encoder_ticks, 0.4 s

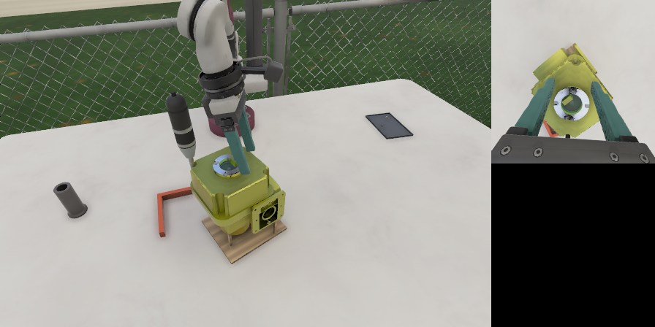R joints 12 32 77 -11 82 73, 468 -44 229, 8 20 -98, 92 -38 -1, 56. Camera 866 -125 561, -74 15 -65, 22 97 -4
2179,2413,2922,1922,2985,2877,56

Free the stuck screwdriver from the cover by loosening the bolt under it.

2199,2416,2948,1978,2951,2853,56
